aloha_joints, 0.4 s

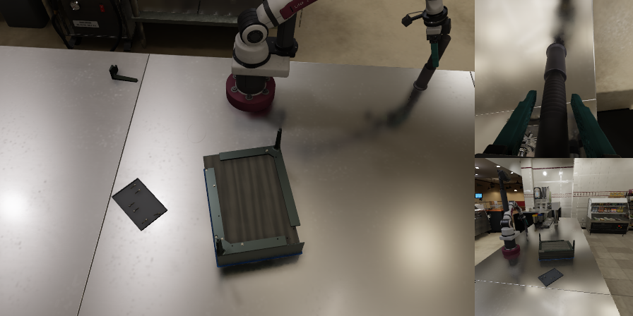R joints -103 53 62 -32 54 28, -81 605 138, 14 38 -91, -94 34 0, 52. Camera 981 36 1108, -54 -5 -84, -8 100 0
[-1.793, 0.920, 1.076, -0.561, 0.947, 0.497, 0.65]

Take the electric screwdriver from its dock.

[-1.793, 0.921, 1.075, -0.561, 0.947, 0.497, 0.15]
